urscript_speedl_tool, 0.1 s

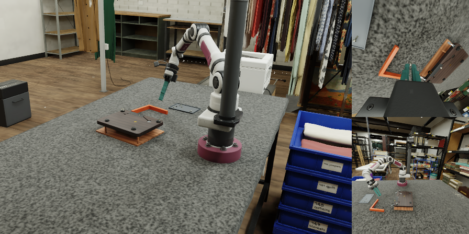R -52 496 1563, -30 89 -34, -11 -38 -92, 6. Camera 587, 2 36 93, 100 -4 0

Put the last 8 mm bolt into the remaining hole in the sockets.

speedl(in_tool([-0.133, 0.154, 0.097, -0.53, -0.55, -1.17]), a=5)
rq_move(235)
